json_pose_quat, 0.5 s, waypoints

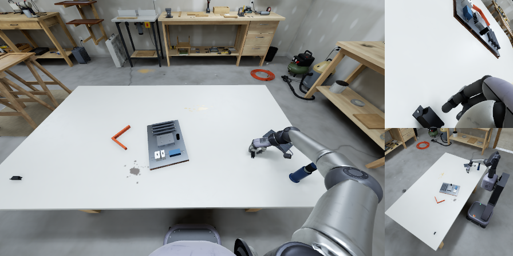R 501 -344 789, 0 0 -100, 26 97 0, 13, tips 13 22 104, 13 58 105, 6 37 60, -8 34 54. Base. Head 0 50. Camera 128 -3 1432, 65 0 -76, 0 -100 0
{"arm": {"position": [0.501, -0.344, 0.789], "rotation": [0.001, 0.130, 0.992, 0.001], "gripper": 0.013, "thumb": [0.013, 0.022, 0.104], "index": [0.013, 0.058, 0.105], "middle": [0.006, 0.037, 0.060], "ring": [-0.008, 0.034, 0.054]}, "base": [0.000, 0.000, 0.000], "head": [-0.001, 0.866]}

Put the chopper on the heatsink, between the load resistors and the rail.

{"arm": {"position": [0.500, -0.344, 0.774], "rotation": [0.003, 0.130, 0.991, 0.001], "gripper": 0.017, "thumb": [0.012, 0.019, 0.104], "index": [0.012, 0.060, 0.105], "ring": [-0.008, 0.034, 0.056]}, "base": [0.000, -0.001, 0.000]}
